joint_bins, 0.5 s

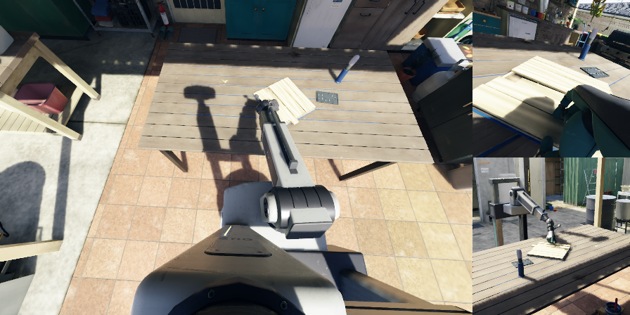R joints -4 65 96 -48 -37 101, 712 -18 18, 35 14 -93, 53 -84 7, 13, tips 17 24 105, 17 71 105, 7 33 70, -8 29 64, -17 31 56. Torso joints 690. Base. Camera 10 173 884, 36 1 -93, 3 -100 0

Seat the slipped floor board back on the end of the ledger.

128 127 129 127 129 129 0 128 128 128 128 128 128 128 128 128 128 128 128 128 128 128 128 128 128 128
